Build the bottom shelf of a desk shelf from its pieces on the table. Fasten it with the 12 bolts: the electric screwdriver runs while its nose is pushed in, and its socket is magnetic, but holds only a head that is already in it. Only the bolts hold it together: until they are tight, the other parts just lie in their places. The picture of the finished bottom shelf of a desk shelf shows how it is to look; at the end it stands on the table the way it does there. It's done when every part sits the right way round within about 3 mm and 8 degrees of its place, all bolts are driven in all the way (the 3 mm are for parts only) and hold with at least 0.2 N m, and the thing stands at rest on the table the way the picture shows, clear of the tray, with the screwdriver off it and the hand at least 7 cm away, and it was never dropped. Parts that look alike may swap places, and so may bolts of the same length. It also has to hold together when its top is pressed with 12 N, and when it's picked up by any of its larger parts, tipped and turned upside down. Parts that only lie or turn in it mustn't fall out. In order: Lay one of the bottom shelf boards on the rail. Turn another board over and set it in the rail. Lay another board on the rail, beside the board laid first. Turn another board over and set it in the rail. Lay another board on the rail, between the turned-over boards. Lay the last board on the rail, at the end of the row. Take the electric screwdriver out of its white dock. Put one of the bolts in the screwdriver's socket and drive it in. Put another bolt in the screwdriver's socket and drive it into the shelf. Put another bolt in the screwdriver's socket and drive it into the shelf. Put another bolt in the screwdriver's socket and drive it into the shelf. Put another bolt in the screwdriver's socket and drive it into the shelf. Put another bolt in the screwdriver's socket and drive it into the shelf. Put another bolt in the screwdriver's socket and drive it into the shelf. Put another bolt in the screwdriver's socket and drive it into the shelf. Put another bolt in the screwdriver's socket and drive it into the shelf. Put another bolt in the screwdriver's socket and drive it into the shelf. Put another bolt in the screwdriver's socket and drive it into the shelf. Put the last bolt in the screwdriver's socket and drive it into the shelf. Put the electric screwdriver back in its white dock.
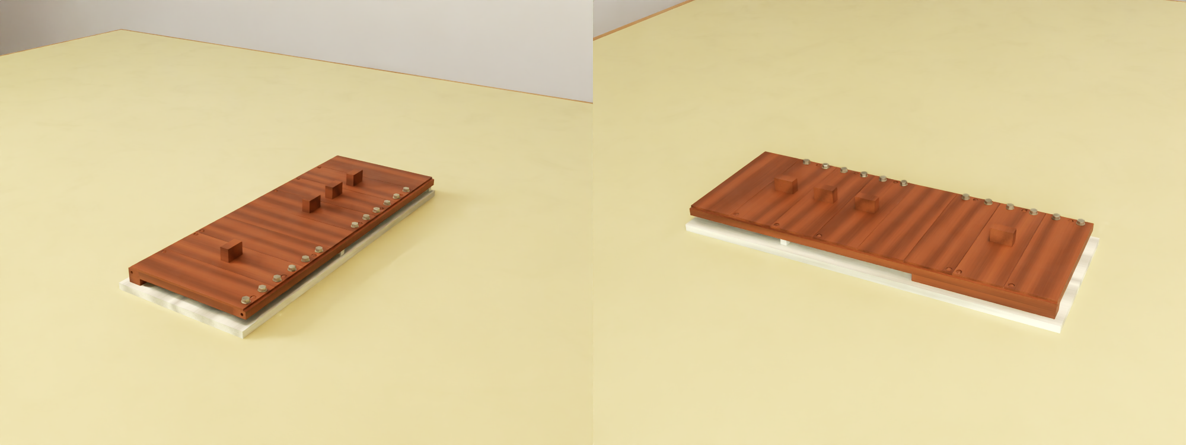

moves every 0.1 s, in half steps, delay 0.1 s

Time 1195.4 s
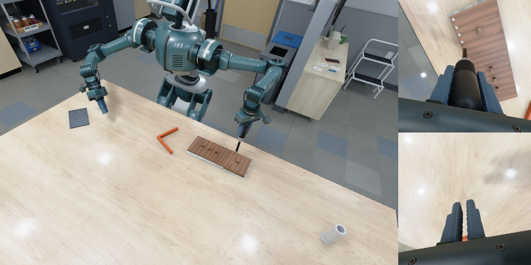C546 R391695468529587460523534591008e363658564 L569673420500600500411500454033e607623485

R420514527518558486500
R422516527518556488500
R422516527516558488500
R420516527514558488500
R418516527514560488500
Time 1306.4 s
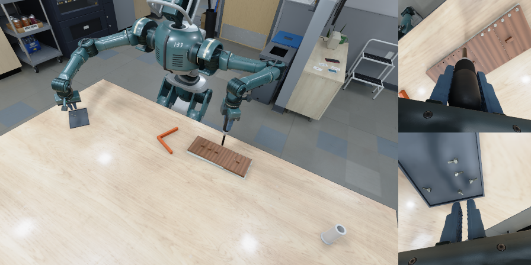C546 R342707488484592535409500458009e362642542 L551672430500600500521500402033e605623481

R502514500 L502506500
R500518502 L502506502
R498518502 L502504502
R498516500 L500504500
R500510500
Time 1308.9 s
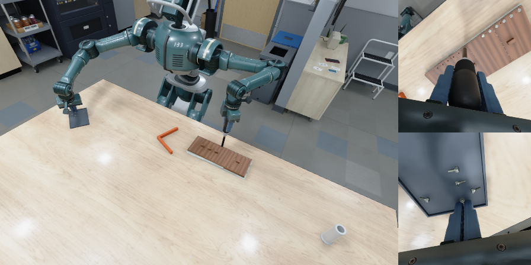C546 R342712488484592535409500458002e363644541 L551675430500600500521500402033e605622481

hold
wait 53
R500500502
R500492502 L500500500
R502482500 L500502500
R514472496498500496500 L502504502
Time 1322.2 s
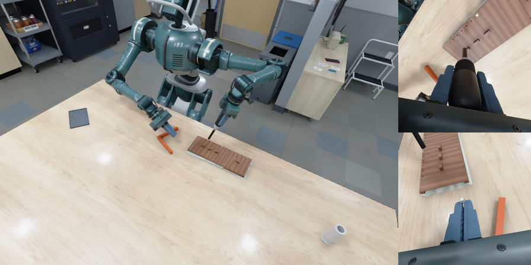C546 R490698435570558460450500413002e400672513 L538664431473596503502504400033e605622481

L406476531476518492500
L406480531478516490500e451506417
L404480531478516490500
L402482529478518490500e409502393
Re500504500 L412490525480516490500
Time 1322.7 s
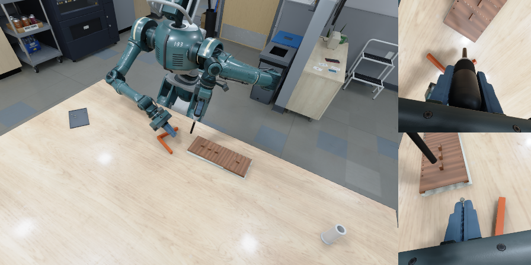C546 R490699435570559460450500413002e401671514 L510658440482597484484481403033e588626454

L432498517486512492500e417498431
Re498504500 L458508511492506494500
L482512506e480496486
L496512502
L500502500
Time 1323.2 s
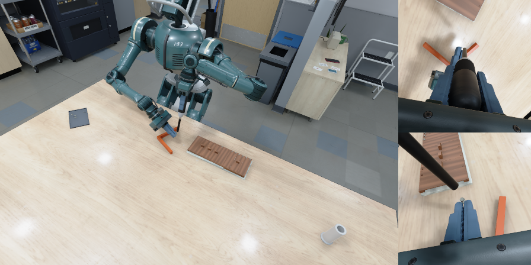C546 R490699435570559460450500413002e401672514 L497659443487596476476473407033e575627444

L502500502500502500500
hold
hold
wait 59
L500500500
L498504500
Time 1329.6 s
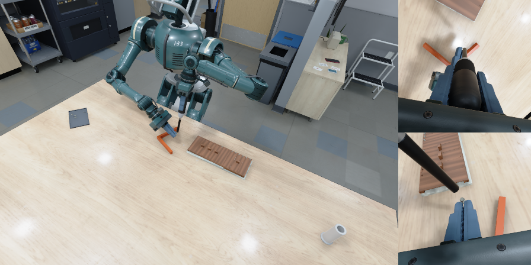C546 R490699435570558460450500413002e401671514 L497659443486596476475473407033e576627444

L498508502
L496512502500502502500
L494516502
R500498500 L496512500500502502500
L498508500
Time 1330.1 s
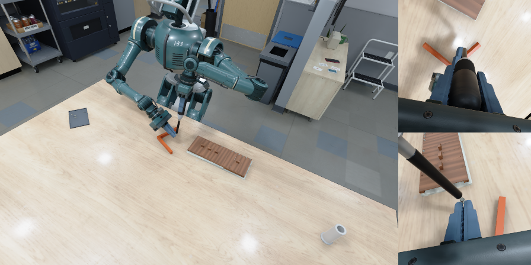C546 R490699435570558460450500413002e401671514 L496663443485596476475473407033e576628444

L500504500500502500500
L498502500
L496498494502502498500
L494496490508502496500
L490494484514502492500
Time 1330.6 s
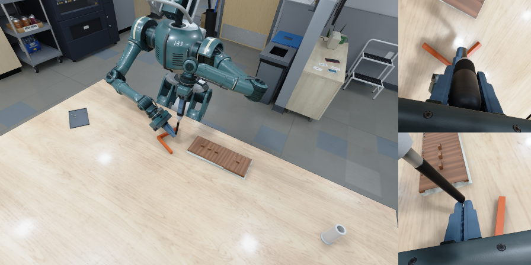C546 R490699435570559460450500413002e401671514 L495664443486596478472475407033e575629444

L486496480518502490500
L484496476520502488500
L484498476520504488500
L488500480516508490500
L494500486512514494500
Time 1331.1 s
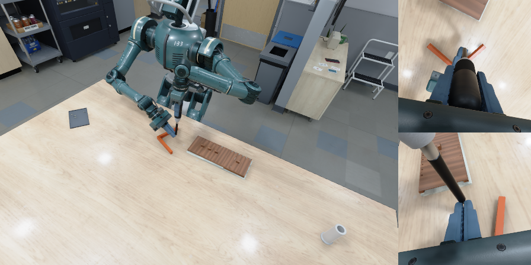C546 R490699435570559460450500413001e401671513 L492663437496600496468495405033e565629438

L498500494504520498500
L498500500500524500500
L498500502500528500500
L500500502500528500500
L500500500500528500500
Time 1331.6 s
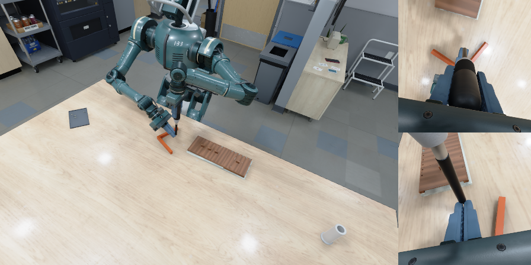C546 R490699435570559460450500413002e401671514 L491663435498600500449499414033e564629438

L500500500500528500500
L500500500500528500500
L500500500500526500500
L500500500500522502500
L500500500500518500500
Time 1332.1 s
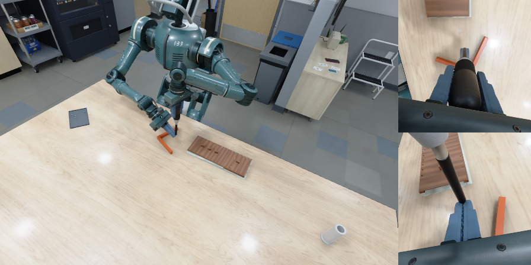C546 R490699435570559460450500413001e401671514 L491663435499600500430499429033e564630438

L500500502500508500500
L500500502500498500500
hold
hold
hold
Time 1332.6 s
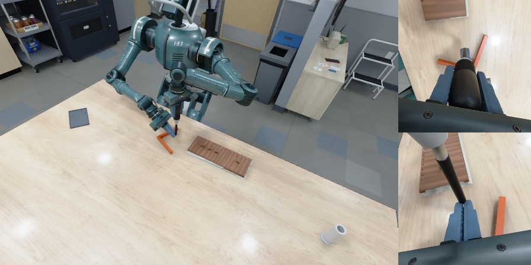C546 R490699435570559460450500413002e401671514 L491663435498600500426499433033e564630438

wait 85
R500500500500500500514
R500500500500500500507
hold
hold
hold
R496498504 L500494500
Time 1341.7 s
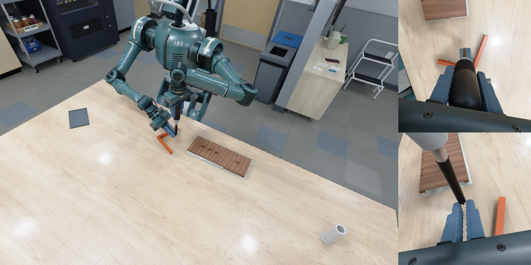C546 R490699435570559460450500413007e401671513 L491663435499600500426499433033e564630438

R490492508 L500488500
R474486514500500502500 L516484498
R458482517498498504500 L540484496
R438484521496496512500 L564488497500502500500
R420488523494492522500 L584492495
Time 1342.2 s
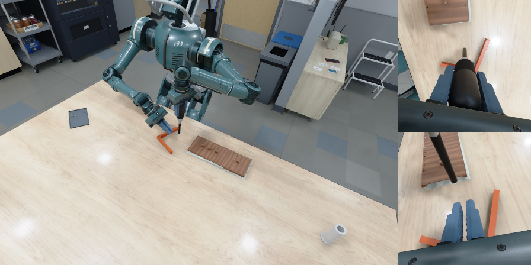C546 R481695439568561460452496413007e393669517 L499660435498600500425499434033e571629441

R408490525494488526500 L596498495500502498500
R404492527494484528500 L598502495
R400494527494484530500 L596506497
R398494527494484530500 L594508495500502498500
R402496529494484530500 L592512495
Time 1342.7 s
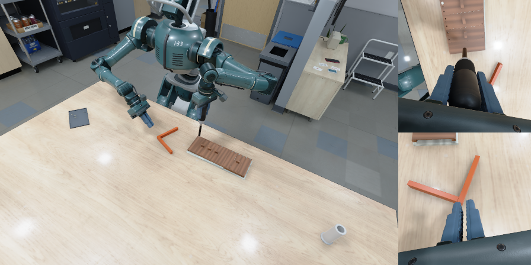C546 R457693445557574463465481408007e380661524 L523661434499600500425499434033e590627456

R404496529496482530500 L592518495e555492581
R402498529498482528500 L584524497500502498500
R400500525498482528500 L570526497
R398502525498480528500 L546526497
R396504527500480528500 L522528498
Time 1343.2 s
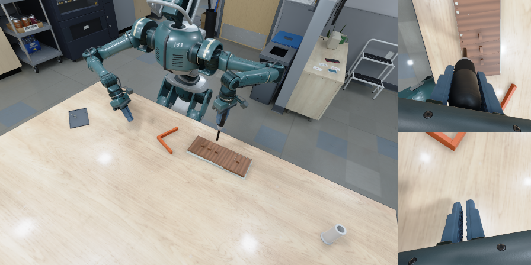C546 R427692454539586468490470405007e367650536 L546668433500600500423500436033e604623478

R396504525500480528500 L506522500e504504506
R396508525500480528500 L502514502
R396508527502480528500 L500506500
R396508529504478526500
R396508529504478526500
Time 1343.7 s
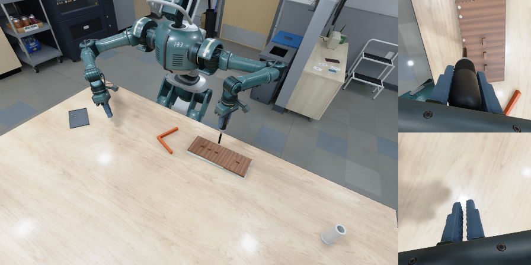C546 R401694460523594474514470405007e362645544 L547672432500600500423500436033e605623479

R398510529504478526500
R398514529506478526500
R398516529506478526500
R396516527506478524500
R394514527508478524500
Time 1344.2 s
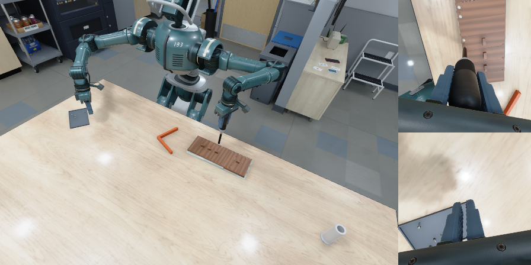C546 R370698469504598482542482411007e359641554 L547672432500600500423500436033e605623479

R394516525510478524500e496484510
R398518525510478524500
R412522521508482520500
R434530517508486516500
R464532510504492510500
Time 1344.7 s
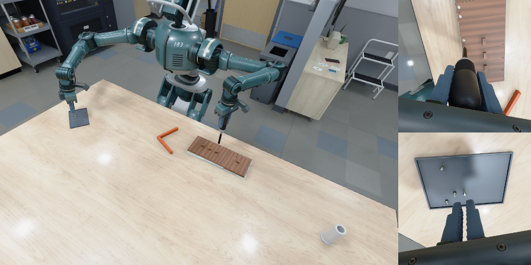C546 R345704475487599489559499419007e359639555 L547672432500600500423500436033e605623479

R488528504
R498518502
hold
hold
hold
hold
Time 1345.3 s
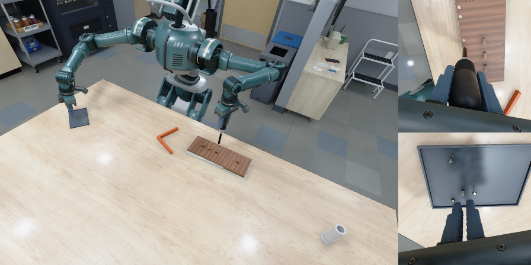C546 R344708476486598489560500420007e359641555 L547672432500600500423500436033e605623479

hold
hold
hold
hold
hold
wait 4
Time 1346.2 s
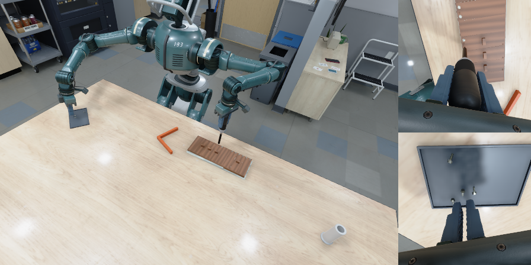C546 R344708476486598489560500420007e359641555 L547672432500600500423500436033e605623479

hold
hold
hold
hold
hold
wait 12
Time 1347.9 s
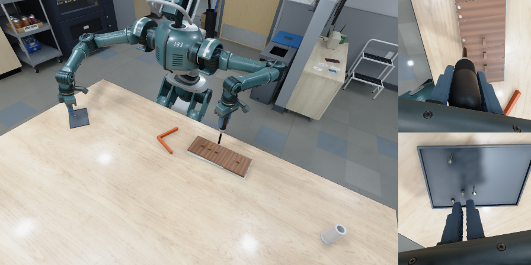C546 R344708476486598489560500420007e359641555 L547672432500600500423500436033e605623479

hold
hold
hold
hold
hold
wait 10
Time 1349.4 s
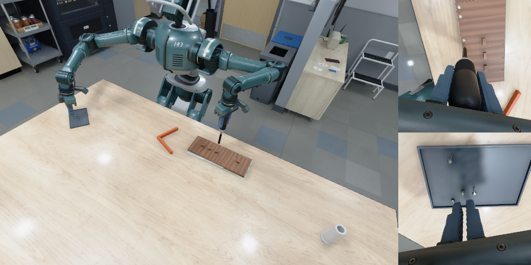C546 R344708476486598489560500420007e359641555 L547672432500600500423500436033e605623479

hold
hold
hold
hold
hold
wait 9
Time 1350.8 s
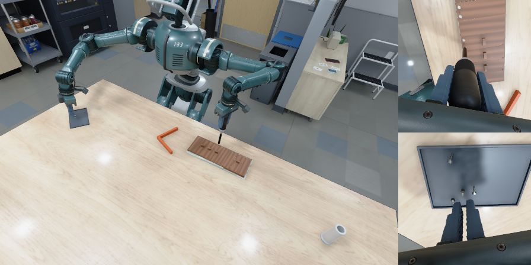C546 R344708476486598489560500420007e359641555 L547672432500600500423500436033e605623479

hold
hold
hold
hold
hold
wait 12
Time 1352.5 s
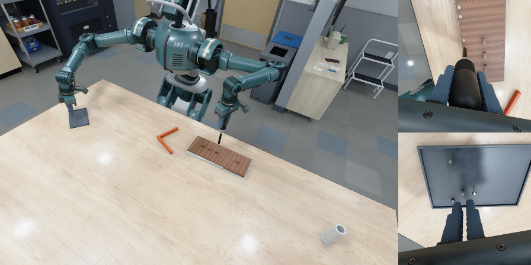C546 R344708476486598489560500420007e359641555 L547672432500600500423500436033e605623479

hold
R500502500
R502508500 L500502500
R502516500 L500504500
R500522502 L500506500
R500522502 L500504500
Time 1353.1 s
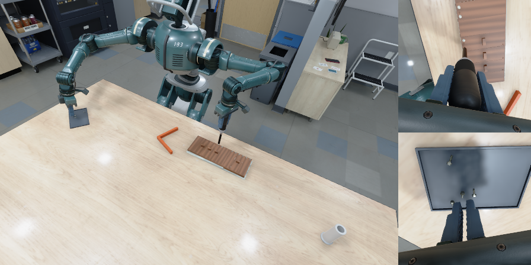C546 R344709476486598489560500420007e359641555 L547673432500600500423500436033e605623479

R500514502 L500502500
R500508502 L500502498
R500504502 L502500498
R500504502502500500493
L502498500
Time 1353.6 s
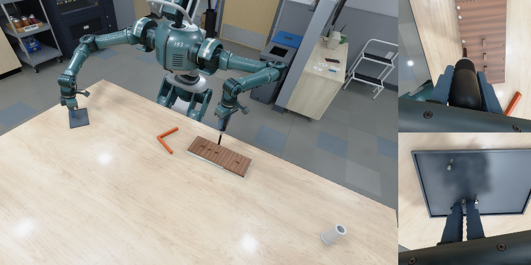C546 R344713476485598489560500420007e359643555 L547674432500600500423500436033e605623479

L500500502
hold
L498498502
L496498502
L494498500
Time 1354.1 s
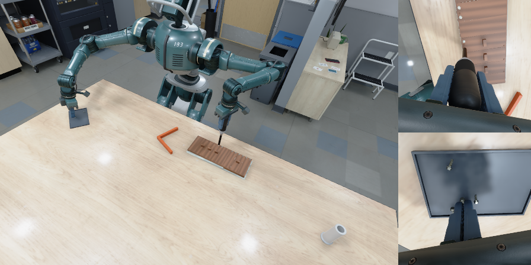C546 R344713476486598490560501420002e359643555 L547674432500600500423500436033e605623480

L496498496
L500498496
hold
L502500500
L502500502
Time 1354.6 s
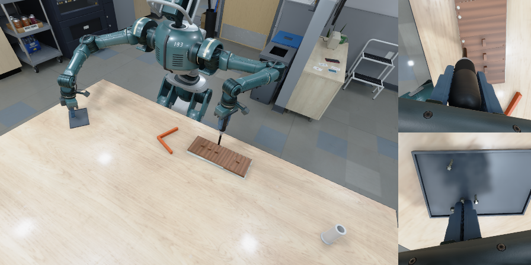C546 R344713476486598490560501420002e359643555 L547674432500600500423500436033e605623479

L502498502498500500500
hold
hold
hold
hold
hold
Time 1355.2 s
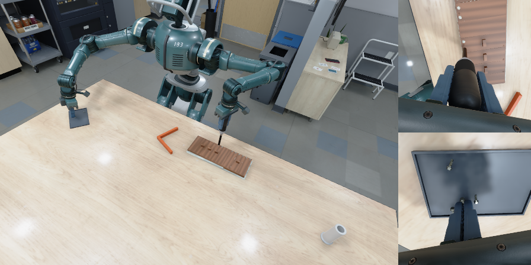C546 R344713476486598490560501420002e359643555 L547674432500600499423500436033e605623480

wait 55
R500500502
R500492502 L498500500
R506480498498502498500 L498502502
R518468494498504496500 L500504502
R540466488496506490500 L502504500
R568474479494510482500 L500506500
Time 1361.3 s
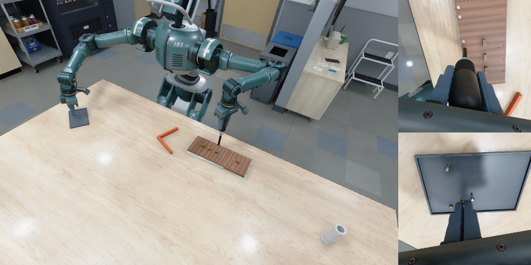C546 R349707475489599489558497418002e359641555 L547675432500600499423499436033e605623480

R588484471494514478500 L500508500
R596486467494516476500 L500510500
R598482467494516474500 L500510500
R598482467494516474500
R598486467494516474500 L500510500
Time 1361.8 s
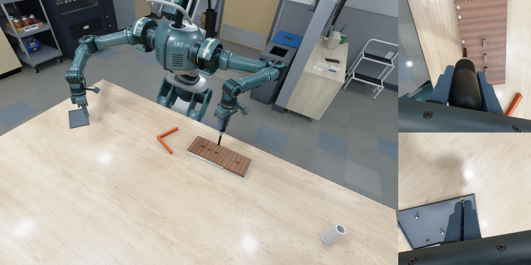C546 R371703468507598484544483412002e360642552 L547676432500600499423499436033e605623480

R598486469496516474500
R598486469498516474500 L500508500
R600488471498516474500
R600492473498516474500
R600494473498514474500e514514472 L500508500
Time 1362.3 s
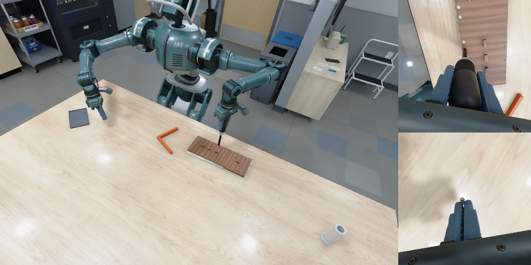C546 R401699459529593478522471407002e363647543 L547676432500600499423500436033e605623480

R600494473500514472500
R600494473500514472500
R598496473502514472500 L500510498
R598496473502514472500
R596496473502514474500
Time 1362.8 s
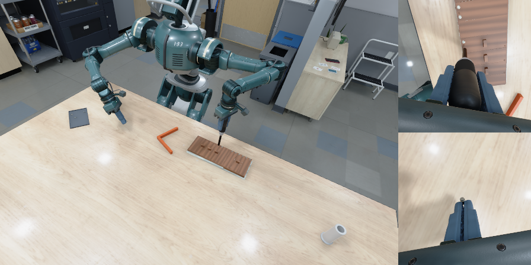C546 R429697451549583474502469405002e369654534 L547676432500600499423500436033e605622480

R596496471504514472500
R596496471504512472500
R598498471504512472500
R596500471506512472500
R596500471506510472500
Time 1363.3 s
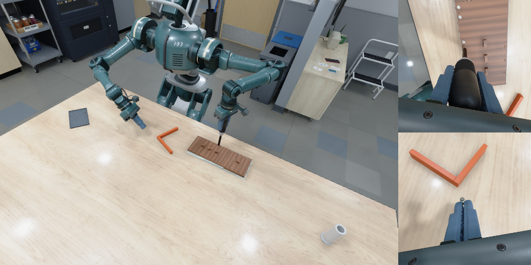C546 R455697444566569471483476404002e380662524 L547676432500600499423500436033e605622480

R596500471506510472500
R598502469508510472500 L500508500
R598504469508508472500
R598506471508508472500
R594506473508508472500
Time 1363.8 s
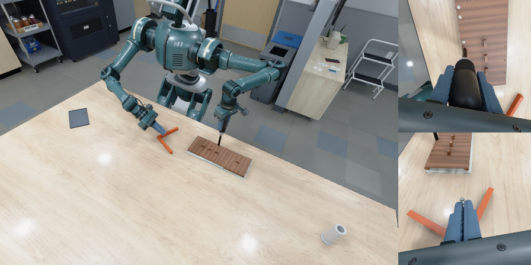C546 R482697436580552470471490405002e397671515 L547677432500600499423500436033e605622480

R582506475506506476500 L500508500
R564506479506506480500 L500510500
R540504486504504488500
R522502492502502494500
R510500496
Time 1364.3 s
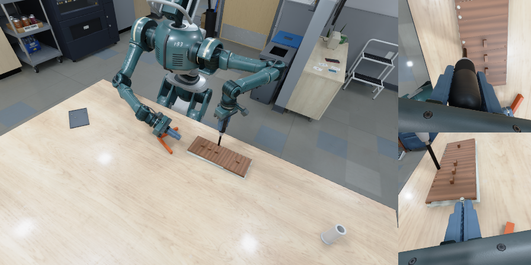C546 R497698431586541469466500406002e410676512 L547677432500600499423500436033e605622480

hold
hold
hold
hold
hold
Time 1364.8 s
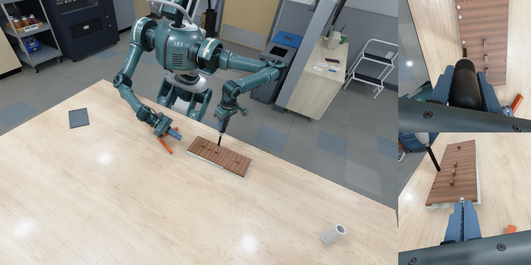C546 R498698431586541469466500406002e410676512 L547677432500600499424500436033e605622480

hold
hold
hold
hold
hold
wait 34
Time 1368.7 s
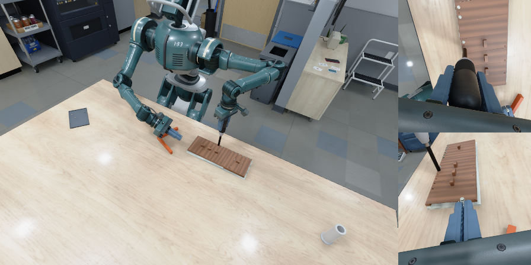C546 R498698431586541469466500406002e410676512 L547677432500600499423500436033e605622480

hold
hold
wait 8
L500506500
L500502500
L502500498502500502500
